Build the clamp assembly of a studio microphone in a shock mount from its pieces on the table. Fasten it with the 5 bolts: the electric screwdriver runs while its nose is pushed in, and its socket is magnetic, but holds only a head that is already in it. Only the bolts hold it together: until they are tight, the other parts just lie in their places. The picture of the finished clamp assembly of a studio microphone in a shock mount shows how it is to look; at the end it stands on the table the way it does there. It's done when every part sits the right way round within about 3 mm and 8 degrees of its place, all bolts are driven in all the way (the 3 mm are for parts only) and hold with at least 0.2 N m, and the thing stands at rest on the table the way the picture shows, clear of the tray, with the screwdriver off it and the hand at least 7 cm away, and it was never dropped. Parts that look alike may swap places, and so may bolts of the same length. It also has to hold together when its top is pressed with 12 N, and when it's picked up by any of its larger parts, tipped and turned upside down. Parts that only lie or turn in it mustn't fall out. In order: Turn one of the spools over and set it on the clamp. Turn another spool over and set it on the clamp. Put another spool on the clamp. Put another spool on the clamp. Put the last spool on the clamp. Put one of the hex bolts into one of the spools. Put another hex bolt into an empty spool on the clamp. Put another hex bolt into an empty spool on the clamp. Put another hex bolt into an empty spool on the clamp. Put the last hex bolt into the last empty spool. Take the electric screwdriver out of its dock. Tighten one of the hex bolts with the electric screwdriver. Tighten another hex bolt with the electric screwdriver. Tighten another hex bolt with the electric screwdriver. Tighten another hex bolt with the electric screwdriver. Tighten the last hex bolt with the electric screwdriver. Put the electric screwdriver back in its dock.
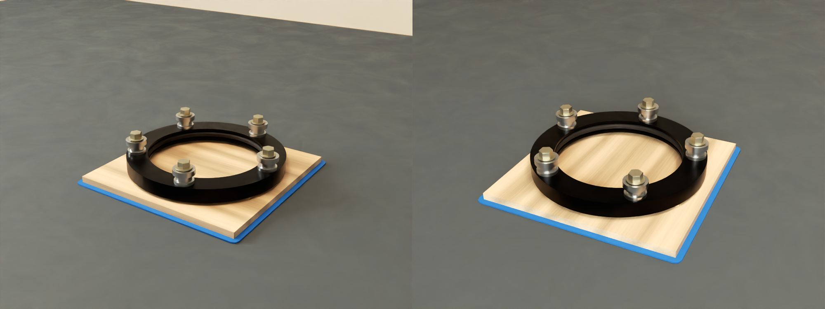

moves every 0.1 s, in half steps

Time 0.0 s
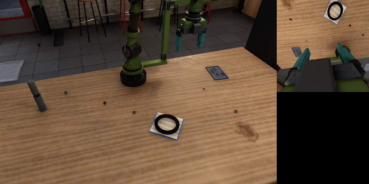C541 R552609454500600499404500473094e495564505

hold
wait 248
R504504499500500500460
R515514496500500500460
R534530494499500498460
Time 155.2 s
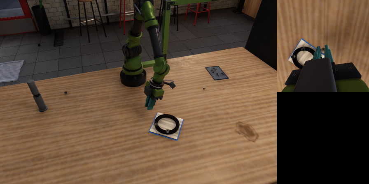C541 R510679430476596488453499588015e504569489

R570522473500470500500
R551536481500480500500
R529538488499490498500
R510530497499496498500
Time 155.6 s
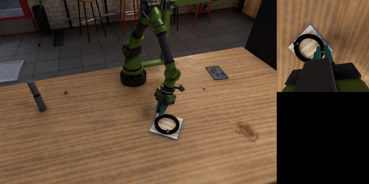C541 R521685426478596484439499579015e510574483

R502518499
hold
hold
hold
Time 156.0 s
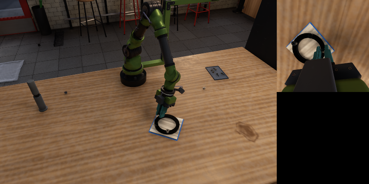C541 R522688426479596484439500579015e511575482

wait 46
R501502502
hold
R501504502
R500504500
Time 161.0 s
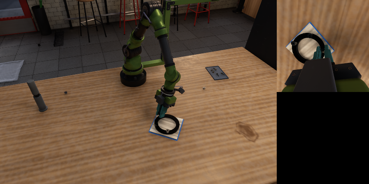C541 R522688426479596484439500579015e512575482

R500504500
R500504500500500500515
R500502500500500500511
hold
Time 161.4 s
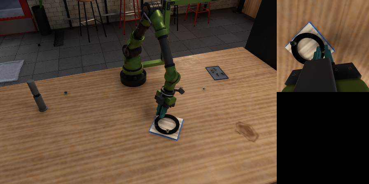C541 R522689426479596484439500579015e512575481

hold
hold
hold
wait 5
Re508502504
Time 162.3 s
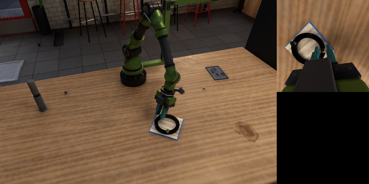C541 R522689426479596484439500579026e512575481

hold
hold
hold
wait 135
R499492498500500500504
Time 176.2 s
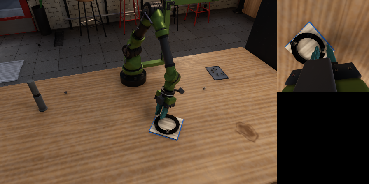C541 R522689426479596484439499579026e513575482

R499478498
R489466499
R469460499500504500500
R443462501500508500500
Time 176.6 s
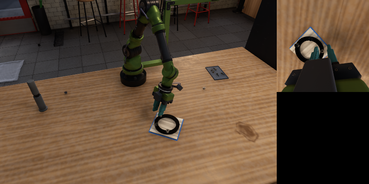C541 R517681426478596484440500580030e509572485

R418470503500512500500
R400480505500516500500
R394486507502518499500
R392492508502518499500
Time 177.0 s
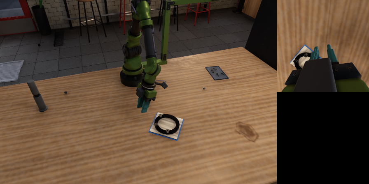C541 R495677427478597487450500587030e500568489

R396494510500518500500
R399496513500518500500
R397496517500518500500
R395496521501520502500
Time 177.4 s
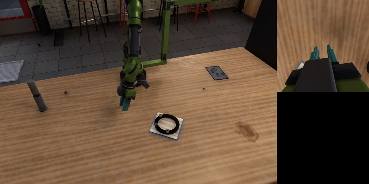C541 R473676430477597491463500593030e493567491

R396496523501518502500
R400496527500518500500
R403498535500518500500
R403498538500518500500
